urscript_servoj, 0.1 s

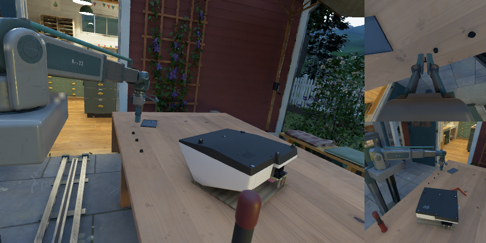R joints -55 82 120 121 2 -82 -102, 442 571 835, -3 2 -100, -39 -92 0, 6. Torso joints 668. Base. Camera 261 -583 1163, 35 90 -26, 94 -33 10
servoj([-0.9602, 1.4340, 0.120, 0.121, 0.0294, -1.4368, -1.7811])
rq_move(238)
set_torso([0.668])
set_base([0.000, 0.000, 0.0000])

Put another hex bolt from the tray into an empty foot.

servoj([-0.9089, 1.4211, 0.111, 0.112, 0.1653, -1.4539, -1.7889])
rq_move(254)
